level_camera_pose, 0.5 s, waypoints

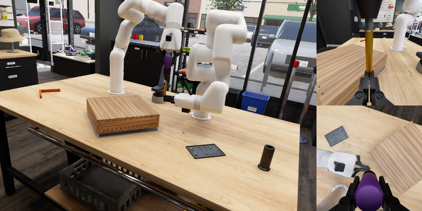R 66 180 1155, -7 93 -37, -98 0 20, 36. L 86 372 1140, -89 8 44, 44 0 90, 2. Camera 522, 3 34 94, 100 -9 0
R517545539493593463402500520036 L521593535411508544544500590002

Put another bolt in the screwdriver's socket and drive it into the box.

R517545539493593463402500520001 L521593535411508544544500590017
